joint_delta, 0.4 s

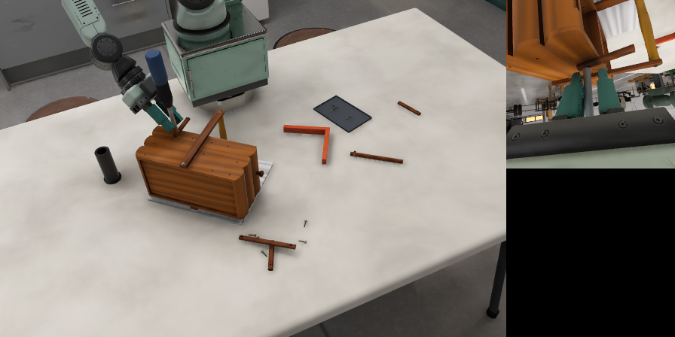R joints 107 56 57 136 10 14 -108, 302 -218 188, 60 42 -68, -58 82 0, 22. Camera 1240 -337 920, -67 22 -70, 39 92 -8

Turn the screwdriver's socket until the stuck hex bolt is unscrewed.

R505501502508505486501500
